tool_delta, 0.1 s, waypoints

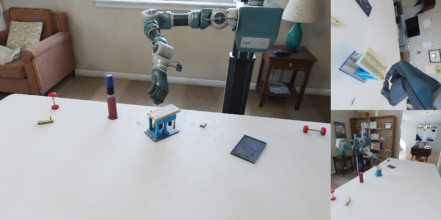R -45 530 946, -49 85 -20, 42 3 -91, 0, tips 18 40 105, 19 55 106, 6 43 73, -10 40 65, -21 39 58. Base. Camera 662, 1 51 86, 100 -1 0

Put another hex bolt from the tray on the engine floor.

R497495504493504488500t499498502i499502501m500500501r500500501l500500502 B500499500
